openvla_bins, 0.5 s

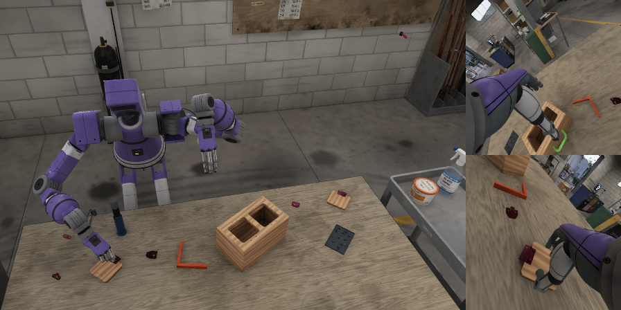R -546 441 1525, -1 77 63, 83 36 -43, 35, tips 15 12 110, 15 81 112, 6 43 74, -10 40 66. L -108 22 1376, -2 76 64, -22 -63 74, 96, tips 15 12 123, 21 -106 124, 4 -106 125, -13 -107 122. Base. Camera 1386, 3 -76 -64

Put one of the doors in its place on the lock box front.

150 135 155 128 120 121 94 128 128 128 128 128 128 128 128 128 128 128 128 128 128 128 128 128 128 255 128 128 128 128 128 128 128 128 128 128 128 128 128 128 128
